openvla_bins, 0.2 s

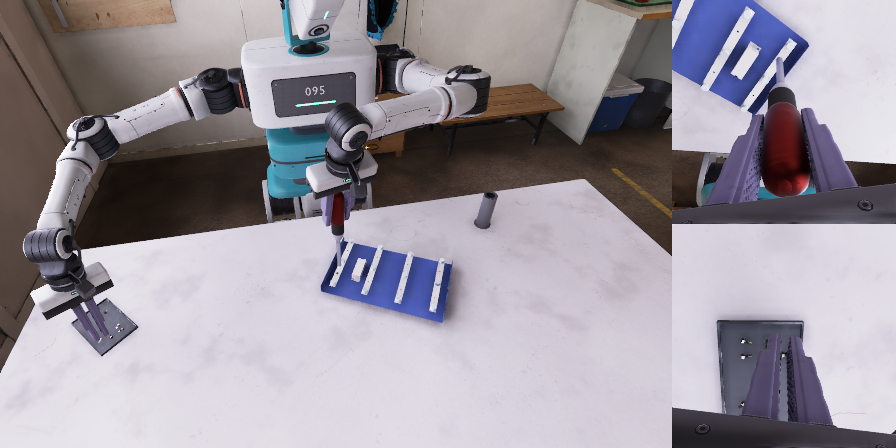R -543 247 863, -2 80 60, -69 43 -59, 7. L 0 -17 835, -8 55 83, -90 31 -29, 35. Base. Camera 801, -4 -74 -68

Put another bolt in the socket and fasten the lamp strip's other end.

122 118 138 141 133 121 17 128 128 128 128 128 128 49 128 128 128
